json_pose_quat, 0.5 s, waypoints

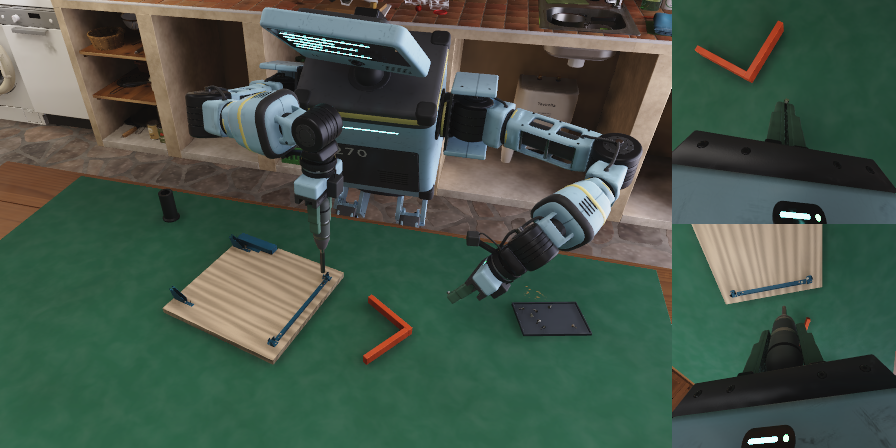R 513 -9 253, 0 -1 -100, -98 18 0, 35. L 470 276 76, -1 -61 -79, -94 27 -20, 2. Base. Camera 1317 261 889, -76 -23 -60, -27 96 -1
{"right": {"position": [0.513, -0.009, 0.253], "rotation": [0.003, 0.642, -0.767, 0.001], "gripper": 0.035}, "left": {"position": [0.470, 0.276, 0.076], "rotation": [0.187, 0.542, -0.776, 0.262], "gripper": 0.002}, "base": [0.000, 0.000, 0.000]}

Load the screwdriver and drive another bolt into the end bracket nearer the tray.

{"right": {"position": [0.512, -0.009, 0.254], "rotation": [0.003, 0.642, -0.766, 0.001], "gripper": 0.025}, "left": {"position": [0.505, 0.087, 0.085], "rotation": [0.391, 0.561, -0.600, 0.415], "gripper": 0.000}}
